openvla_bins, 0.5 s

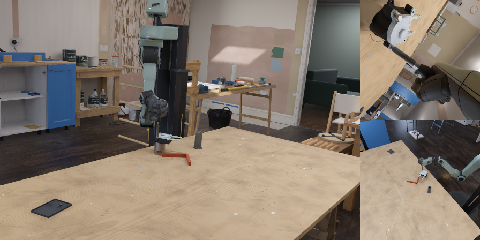R -139 -26 1871, -35 25 -90, 93 17 -32, 0, tips 44 75 124, 27 47 79, 7 46 79, -13 43 73. Base. Camera 615, 7 -97 -22

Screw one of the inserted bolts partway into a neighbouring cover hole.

146 131 123 132 68 115 0 128 128 128 128 128 128 128 127 128 128 128 128 128 128 128
